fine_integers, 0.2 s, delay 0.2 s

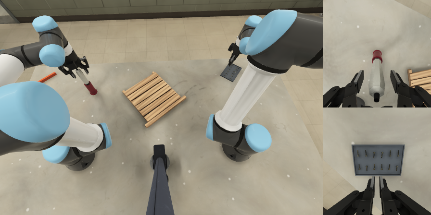R 602 -504 76, 1 0 -100, -77 64 0, 10. L 465 410 190, -1 0 -100, 38 -93 -1, 60. Camera -97 -3 844, 45 -2 -89, -5 -100 0
60246,-50354,7597,-13367,28365,8,964,46492,41035,19037,-30782,-5998,72,6007

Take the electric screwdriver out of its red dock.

60250,-50367,7596,-13366,28364,14,982,46494,41034,18443,-30788,-5966,43,2002
